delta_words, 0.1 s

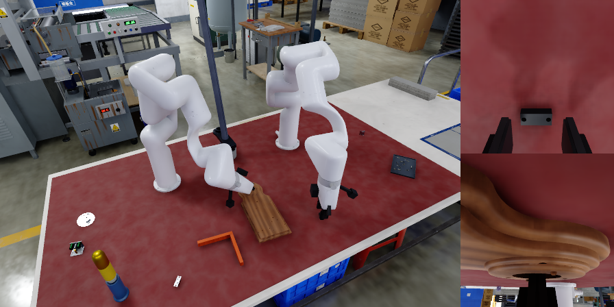R 33 814 854, 48 71 52, -75 1 66, 0. L 305 810 703, 0 100 1, -4 1 -100, 41. Camera 858, -3 60 80, 100 6 0

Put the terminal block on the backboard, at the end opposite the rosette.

R right 0 tipaway 0 L down 19 away 1 tipaway 0
